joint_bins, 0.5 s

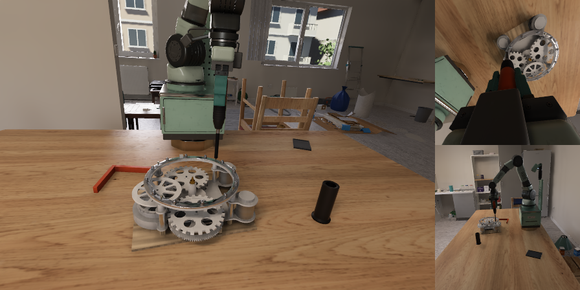R joints -43 19 -37 122 16 43 -85, 373 47 1040, 0 -1 -100, 99 -16 0, 33. Camera 930 -52 1158, -90 16 -40, 15 99 6

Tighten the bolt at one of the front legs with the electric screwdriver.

128 128 128 128 128 127 128 0
